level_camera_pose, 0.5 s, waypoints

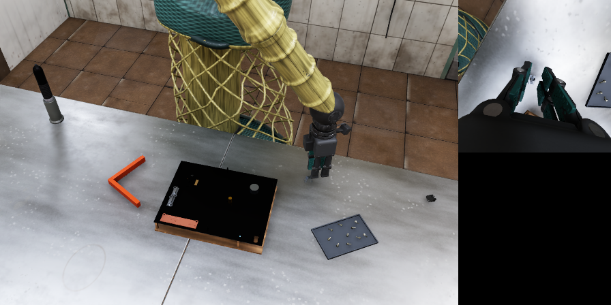R 255 949 834, 5 100 0, 13 0 -99, 23. Base. Camera 1762, 0 73 69, 100 0 0
R564737458505600500513500401023 B500500500

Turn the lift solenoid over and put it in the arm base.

R564743458505600501513500401023
